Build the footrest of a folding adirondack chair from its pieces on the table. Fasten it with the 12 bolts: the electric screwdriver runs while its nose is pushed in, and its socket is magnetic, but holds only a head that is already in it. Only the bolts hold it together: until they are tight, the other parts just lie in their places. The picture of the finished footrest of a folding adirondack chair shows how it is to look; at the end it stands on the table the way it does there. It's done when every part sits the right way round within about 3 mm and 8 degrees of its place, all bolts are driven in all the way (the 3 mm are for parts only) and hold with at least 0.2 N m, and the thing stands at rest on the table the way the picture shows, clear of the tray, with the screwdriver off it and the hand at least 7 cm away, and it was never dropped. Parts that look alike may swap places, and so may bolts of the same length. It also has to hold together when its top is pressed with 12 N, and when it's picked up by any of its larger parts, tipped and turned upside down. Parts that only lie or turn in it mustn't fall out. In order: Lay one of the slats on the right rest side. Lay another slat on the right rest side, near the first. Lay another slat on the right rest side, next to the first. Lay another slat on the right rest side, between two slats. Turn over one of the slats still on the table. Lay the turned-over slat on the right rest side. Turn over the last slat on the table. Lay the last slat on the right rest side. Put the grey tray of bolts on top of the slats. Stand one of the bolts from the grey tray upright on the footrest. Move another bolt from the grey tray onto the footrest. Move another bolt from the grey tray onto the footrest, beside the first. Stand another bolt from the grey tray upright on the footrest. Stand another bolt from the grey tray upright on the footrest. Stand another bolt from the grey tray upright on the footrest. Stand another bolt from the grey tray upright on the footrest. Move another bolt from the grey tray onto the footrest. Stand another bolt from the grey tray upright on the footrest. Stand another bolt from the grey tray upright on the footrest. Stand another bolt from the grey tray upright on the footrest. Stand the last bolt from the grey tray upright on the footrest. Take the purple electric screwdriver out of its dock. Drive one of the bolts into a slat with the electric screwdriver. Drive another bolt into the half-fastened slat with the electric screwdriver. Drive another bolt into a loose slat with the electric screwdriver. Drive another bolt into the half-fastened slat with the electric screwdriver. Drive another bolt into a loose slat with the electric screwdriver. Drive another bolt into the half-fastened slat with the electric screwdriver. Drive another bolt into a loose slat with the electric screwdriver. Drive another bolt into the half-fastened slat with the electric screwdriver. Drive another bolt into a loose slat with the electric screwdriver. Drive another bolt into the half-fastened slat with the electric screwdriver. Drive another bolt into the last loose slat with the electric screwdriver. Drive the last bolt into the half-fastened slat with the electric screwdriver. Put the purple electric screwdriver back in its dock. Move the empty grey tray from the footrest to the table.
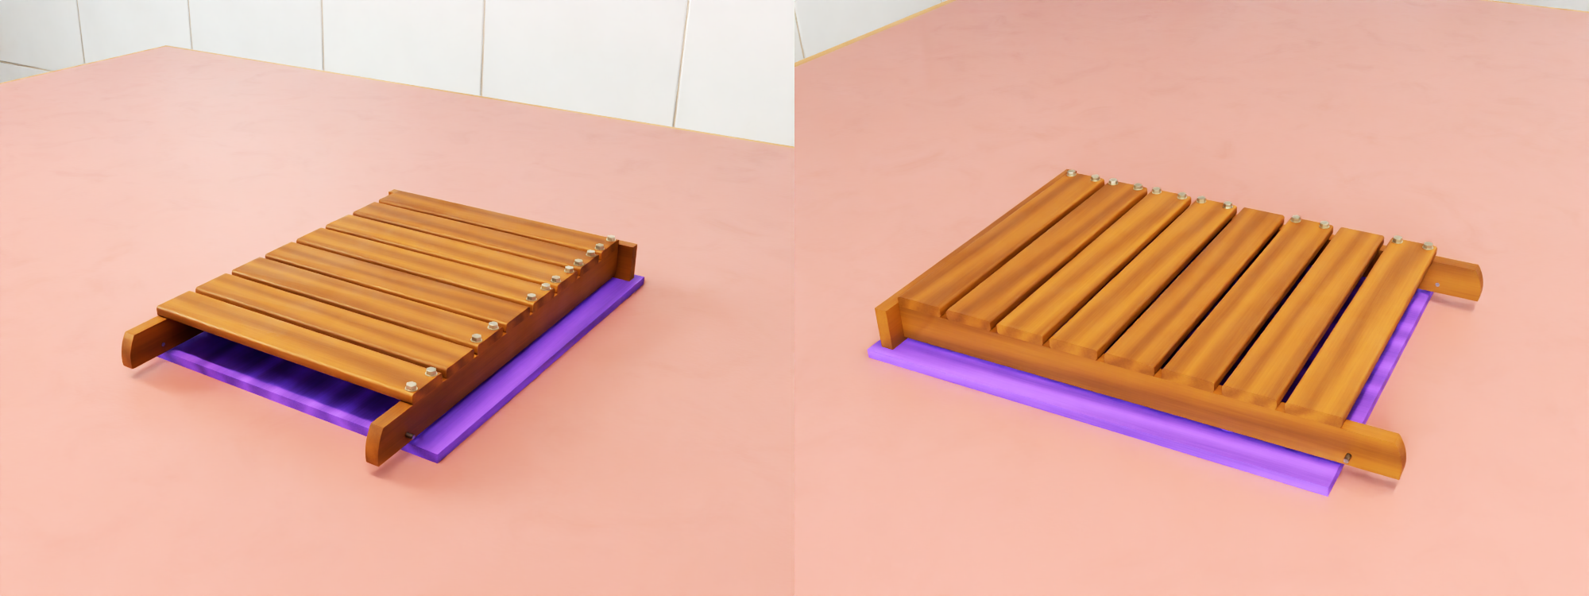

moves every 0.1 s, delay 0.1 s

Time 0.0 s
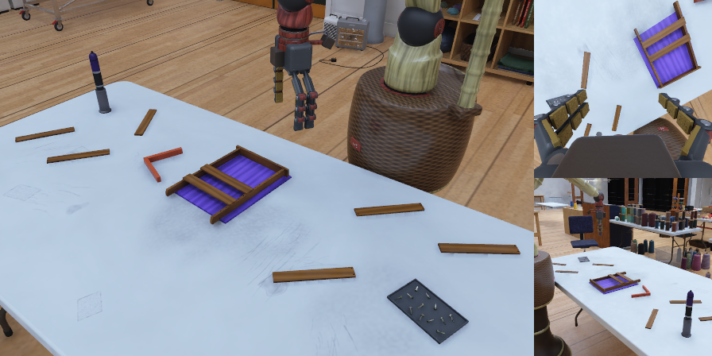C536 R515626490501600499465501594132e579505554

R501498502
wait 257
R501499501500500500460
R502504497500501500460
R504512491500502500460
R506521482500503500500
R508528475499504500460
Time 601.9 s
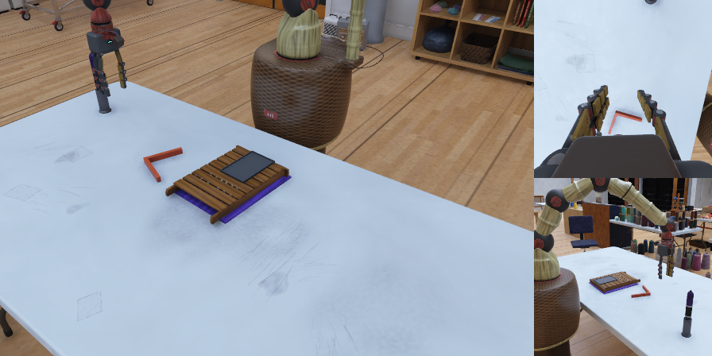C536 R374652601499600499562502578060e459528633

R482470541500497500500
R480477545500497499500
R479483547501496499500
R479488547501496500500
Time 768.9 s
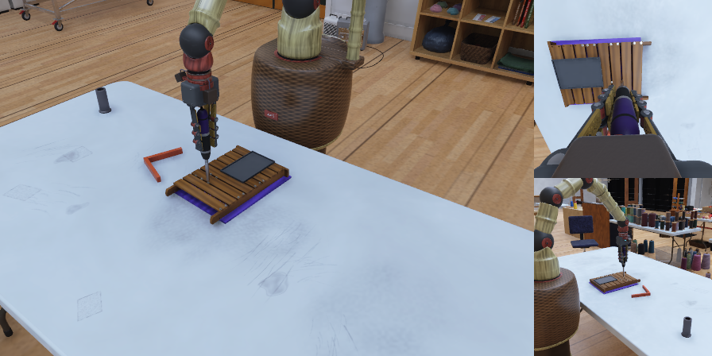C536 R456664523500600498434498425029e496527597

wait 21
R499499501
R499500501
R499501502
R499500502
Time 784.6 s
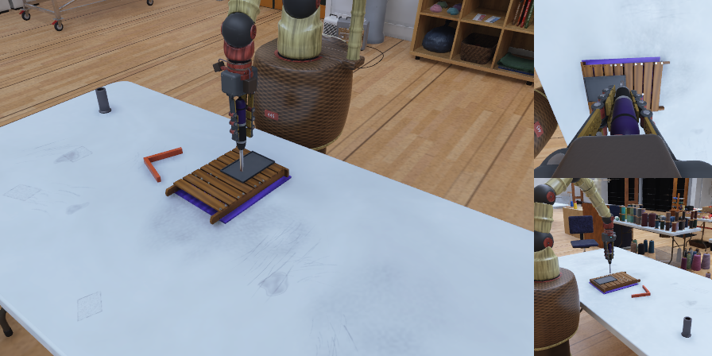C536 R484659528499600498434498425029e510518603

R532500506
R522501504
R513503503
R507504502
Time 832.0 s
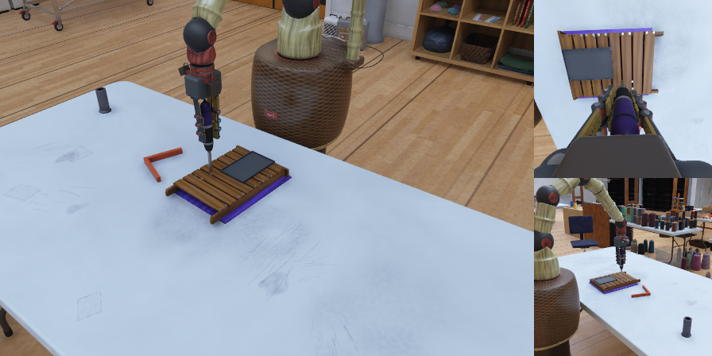C536 R457664534500600498434499425029e496522603

R500501502
R499501502
R499501502
R500501503
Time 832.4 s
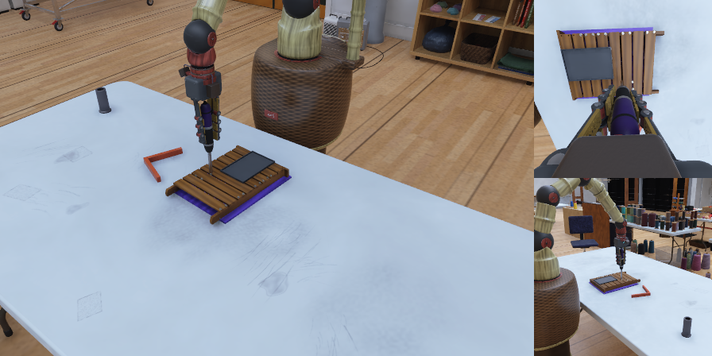C536 R457666534500600498434499425029e496523602

R500502503
R500502502
R500503502
R500504502
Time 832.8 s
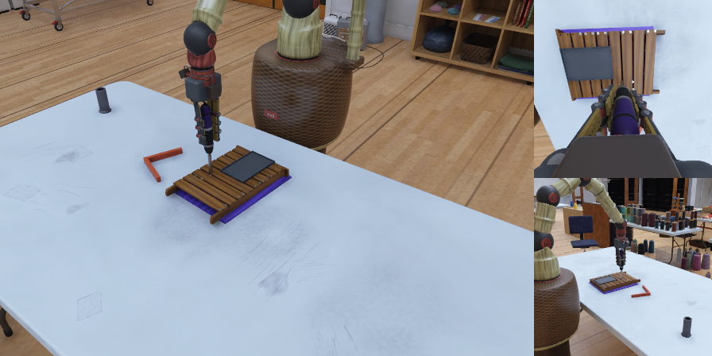C536 R457667535500600498434498425029e496524602

R500504502
hold
hold
hold
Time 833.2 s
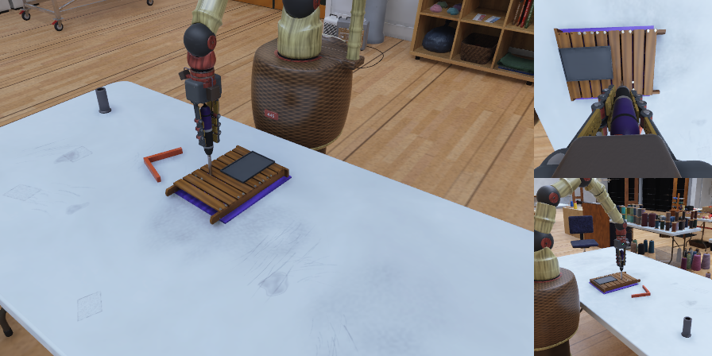C536 R457668535500600498434498425029e496524601

hold
hold
hold
hold
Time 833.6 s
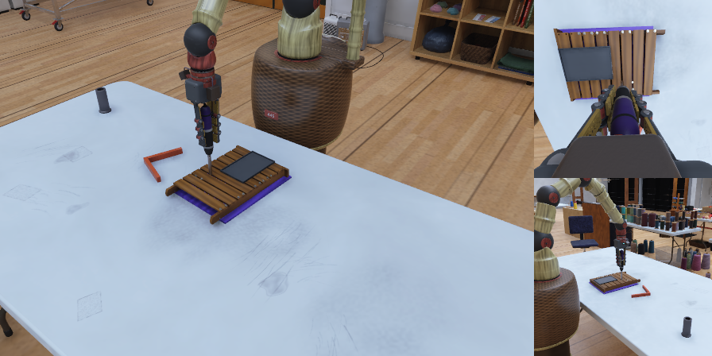C536 R457668534500600498434498425029e496524602

hold
hold
hold
R501500503
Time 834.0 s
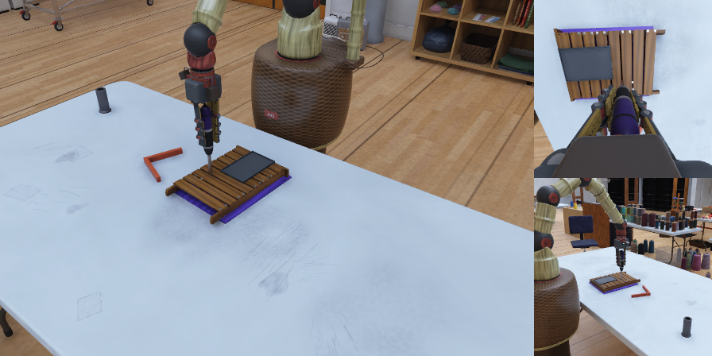C536 R457668534500600498434498425029e496524602

R500495502
R500490502
R500483501
R503478501
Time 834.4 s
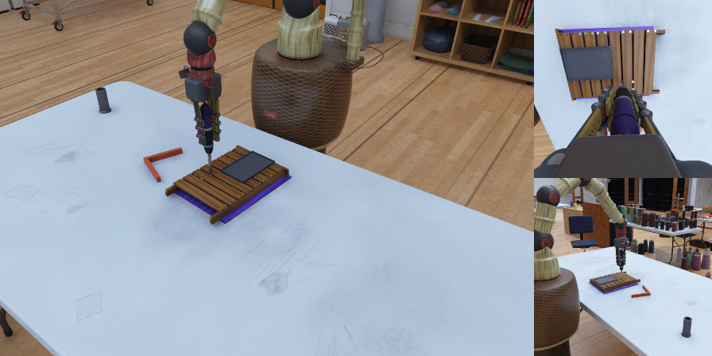C536 R457665535500600498434499425029e496522603

R512482502
R524488502
R537493502
R545495502
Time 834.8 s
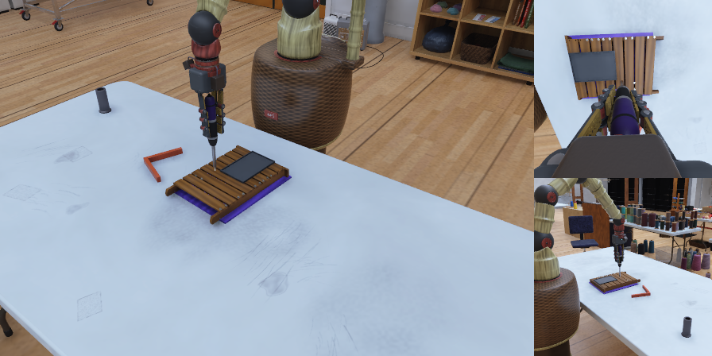C536 R464659535500600498434498425029e503518606

R549497504
R549497504
R549498504
R548500504
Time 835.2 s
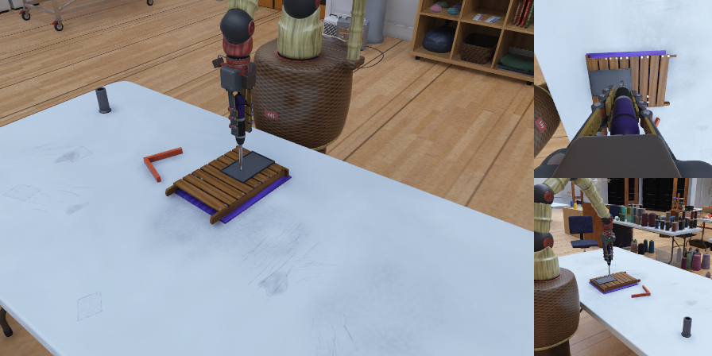C536 R483659535499600498434498425029e510516608

R542500504
R533500503
R522501502
R514502502
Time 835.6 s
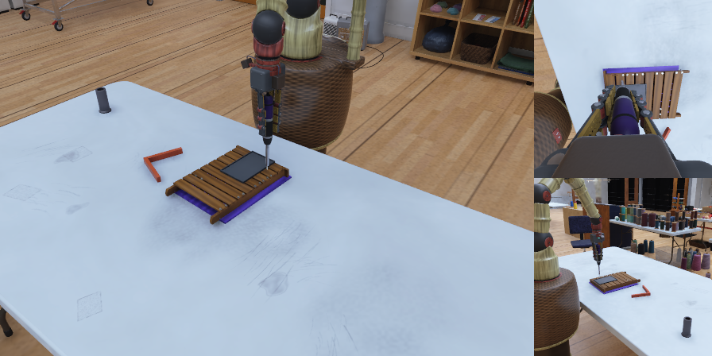C536 R502660536499600498434498425029e518514609

R507503502
R503502501
hold
R500498501
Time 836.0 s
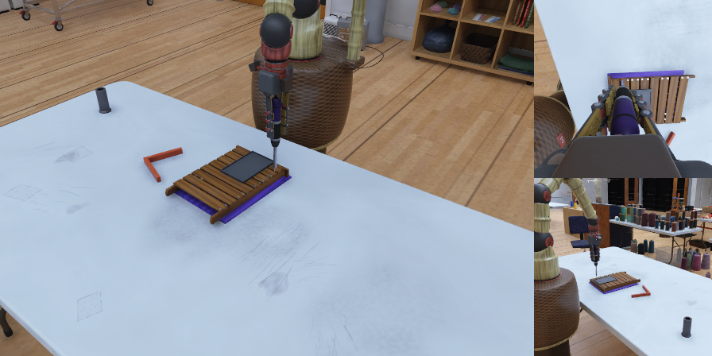C536 R506662536500600498434499425029e520515608

hold
hold
hold
hold
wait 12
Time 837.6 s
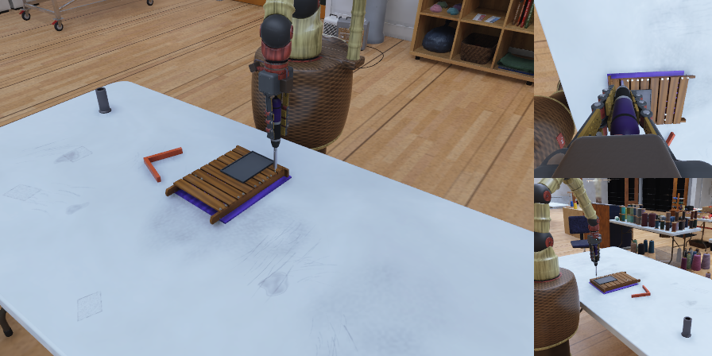C536 R506662536500600498434499425029e520515608

hold
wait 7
R499498502
hold
R499498502
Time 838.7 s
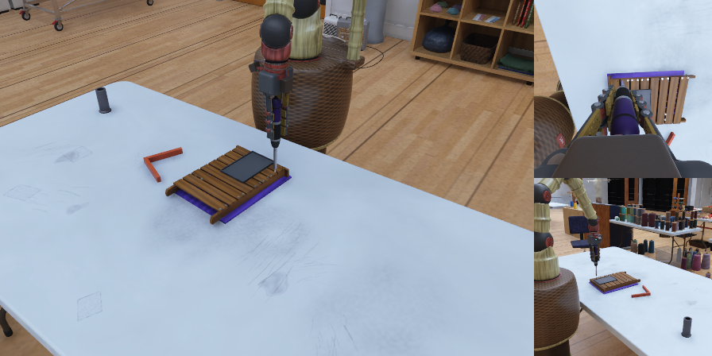C536 R506663536500600498434499425029e520515608

R500499502
hold
R501500502
R500500502
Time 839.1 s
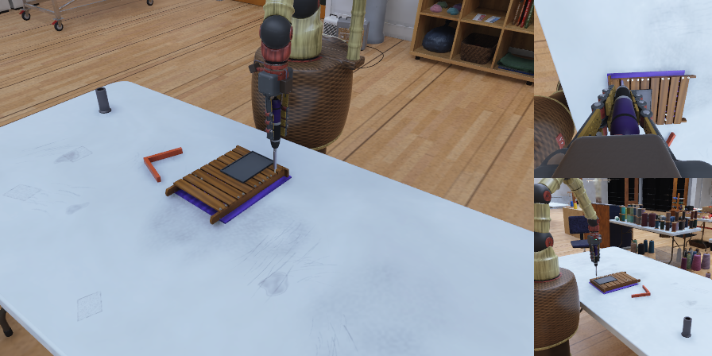C536 R506663536500600498434499425029e520515607

R500500502
hold
R500498501
hold
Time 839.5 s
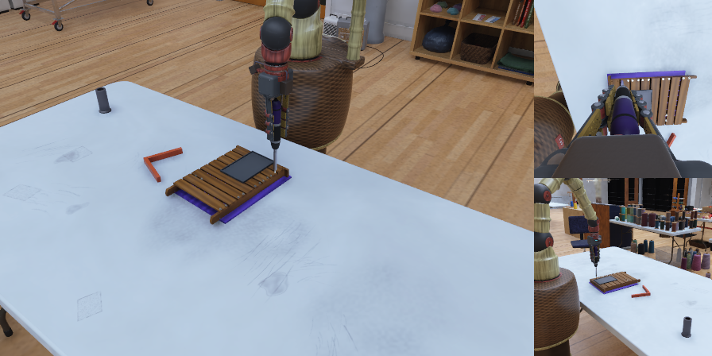C536 R506664536500600498434499425029e520515607

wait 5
R499498502
R499501501
R500503501
R500504501
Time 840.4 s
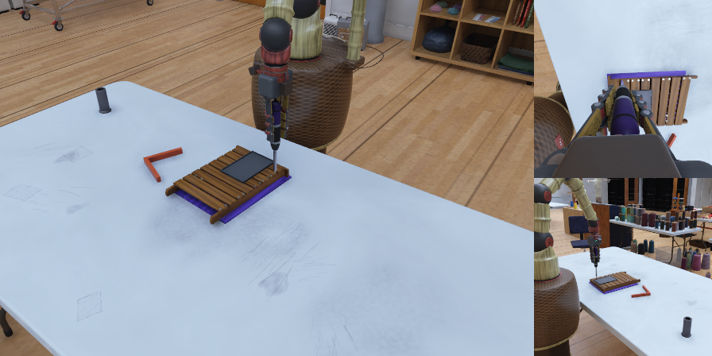C536 R506665536500600498434499425029e519516606

R500503501
R500504502
hold
hold
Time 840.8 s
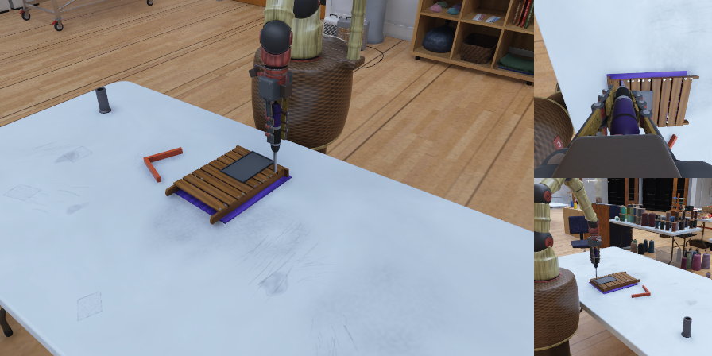C536 R506666536500600498434499425029e519517605

R500502501
R500503501
hold
R500503502
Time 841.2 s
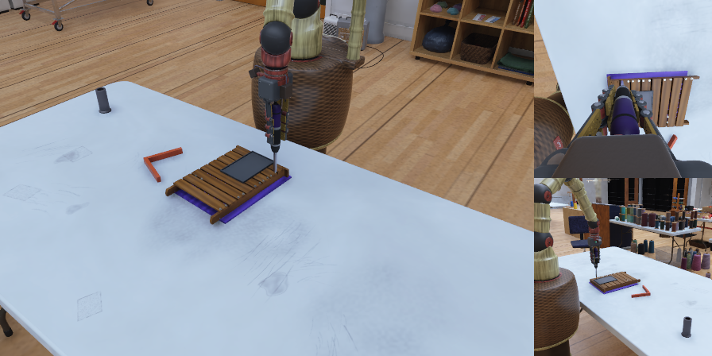C536 R506667536500600499434499425029e519517605

hold
hold
hold
R500503502
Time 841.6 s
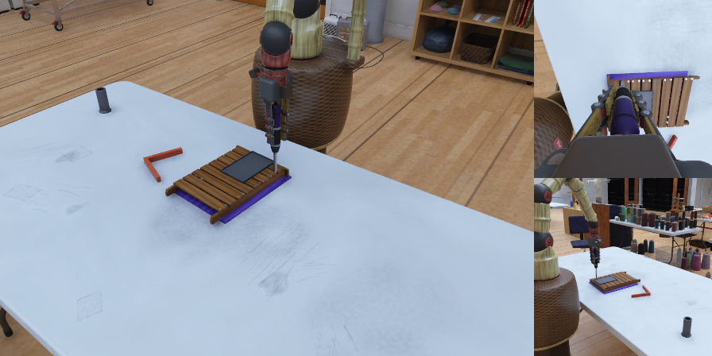C536 R506667536500600499434499425029e519517605

hold
hold
hold
hold
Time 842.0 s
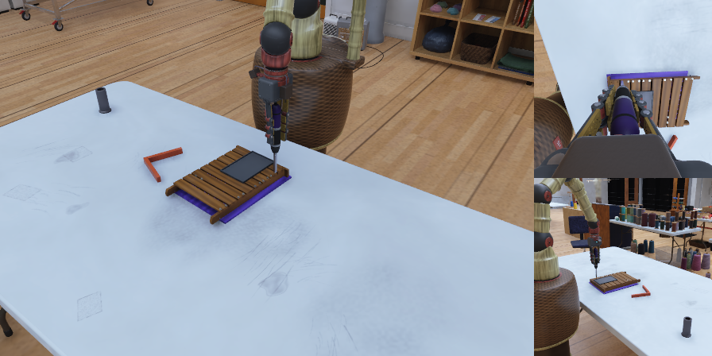C536 R506667536500600499434499425029e519517604

R500503502
hold
hold
hold
